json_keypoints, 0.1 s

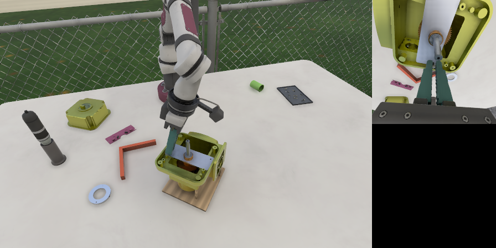R 483 -96 149, -7 -25 -97, 86 -51 7, 6. Camera 866 -125 561, -74 15 -65, 22 97 -4
{"arm": {"points": [491.4, -66.3, 265.3, 471.6, -89.3, 148.5, 494.0, -102.5, 150.2]}}

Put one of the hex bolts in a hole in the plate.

{"arm": {"points": [490.7, -65.6, 265.0, 473.5, -90.1, 148.3, 490.7, -100.2, 149.7]}}
